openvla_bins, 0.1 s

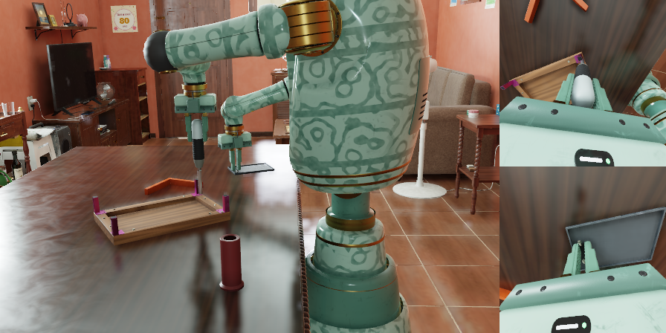R -50 1 1831, 3 97 25, 94 -11 32, 9. L -148 -84 1457, 3 96 28, 100 -1 -8, 32. Base. Camera 483, -3 -97 -26

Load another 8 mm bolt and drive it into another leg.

128 128 128 128 128 128 1 128 128 128 128 128 128 52 128 128 128
